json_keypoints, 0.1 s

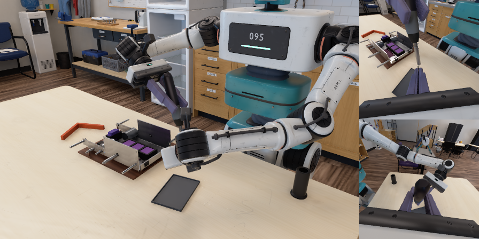R 437 -67 272, 7 87 -49, 100 -8 0, 30. L 450 -22 126, -58 -54 -61, -77 61 19, 2. Base. Camera 990 442 577, -67 -61 -42, -67 74 -1
{"right": {"points": [428.3, -171.0, 331.2, 412.0, -64.9, 272.2, 461.4, -68.9, 272.0]}, "left": {"points": [519.0, 42.8, 199.2, 441.6, -15.9, 128.0, 458.3, -29.0, 123.9]}, "base": [0.0, 0.0, 0.000]}

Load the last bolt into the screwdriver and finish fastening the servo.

{"right": {"points": [428.1, -171.1, 332.1, 426.5, -66.2, 272.9, 446.5, -67.8, 272.8]}, "left": {"points": [519.0, 42.8, 201.3, 442.1, -16.3, 129.8, 457.8, -28.6, 126.0]}, "base": [-0.2, 0.0, 0.000]}
